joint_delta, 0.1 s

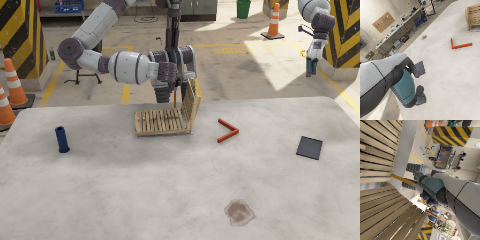R joints 32 56 -52 121 -69 85 7, 301 -93 162, -10 88 -46, -95 -23 -23, 0, tips 86 117 97, 31 56 100, 7 49 86. L joints 68 78 -74 104 97 -44 -27, 603 418 235, 0 0 -100, -71 70 0, 16, tips 24 -33 133, 26 -84 135, 9 -55 93. Torso joints 559. Base. Camera 1711 -815 966, -75 37 -54, 44 90 0

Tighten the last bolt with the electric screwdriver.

R502500499501498501505500t497501501i500500494m501502494 L500500500500500500500499t500500500i500500500m500500500 B500500500
